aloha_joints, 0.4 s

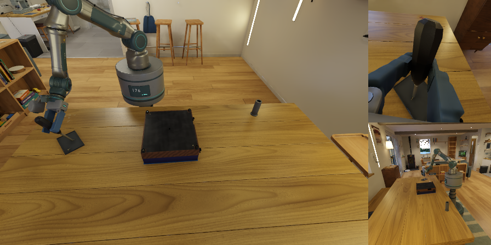R joints 43 50 110 134 42 27, 608 -369 892, 83 -12 -54, -23 -96 -15, 31. Torso joints 208. Base. Camera 1224 226 1467, -74 7 -67, 7 100 2
[0.742, 0.865, 1.924, 2.345, 0.730, 0.472, 0.35, 0.208, 0.000, 0.000, 0.000]

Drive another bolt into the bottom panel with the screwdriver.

[0.773, 0.886, 1.866, 2.135, 0.750, 0.562, 0.00, 0.208, 0.000, 0.000, 0.000]
